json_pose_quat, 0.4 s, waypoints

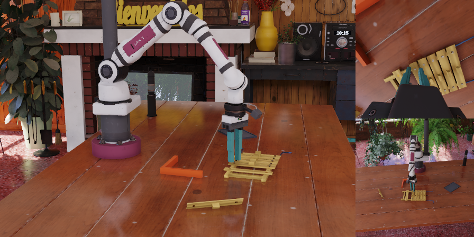R 421 -98 33, 0 0 -100, 62 79 0, 20. Camera 556 -1611 514, -20 95 -23, 98 20 -1
{"arm": {"position": [0.421, -0.098, 0.033], "rotation": [0.001, -0.327, -0.945, 0.001], "gripper": 0.020}}

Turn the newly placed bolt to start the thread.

{"arm": {"position": [0.421, -0.098, 0.029], "rotation": [0.001, -0.327, -0.945, -0.001]}}
